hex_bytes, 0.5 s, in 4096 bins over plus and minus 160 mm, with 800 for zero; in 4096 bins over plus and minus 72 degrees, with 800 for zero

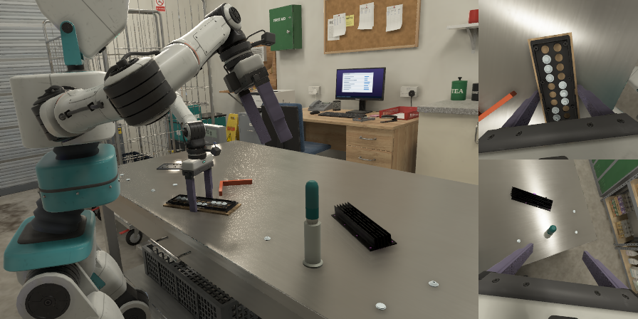R 65 151 778, 37 92 -11, 23 -21 -95, 128. L -160 459 1222, 0 100 0, -44 0 -90, 96. Base. Camera 472, -1 25 97, 100 6 0

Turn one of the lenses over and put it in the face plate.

800800800800800800000800800800800800800142800800800
